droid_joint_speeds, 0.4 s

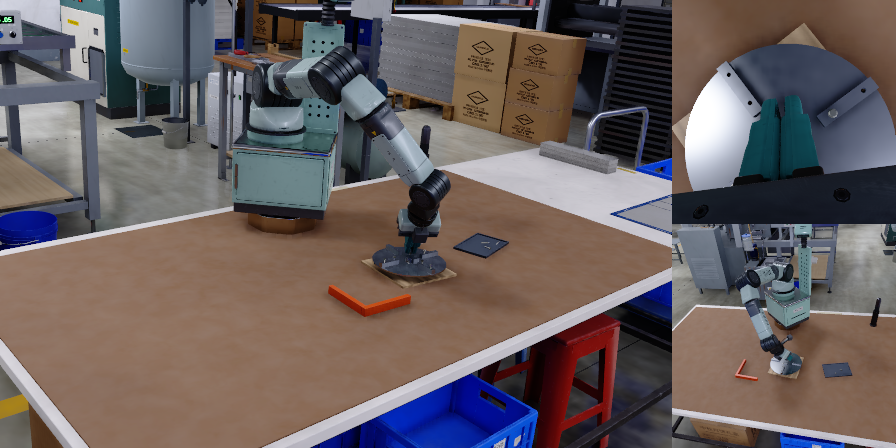R joints -26 71 36 87 -18 56 51, 228 352 53, -54 -10 -84, -18 98 0, 5. Camera 1976 261 739, -94 -5 -35, -8 99 7

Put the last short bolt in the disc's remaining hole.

[0.00, 0.01, -0.01, -0.01, 0.00, -0.01, 0.00, 1.00]
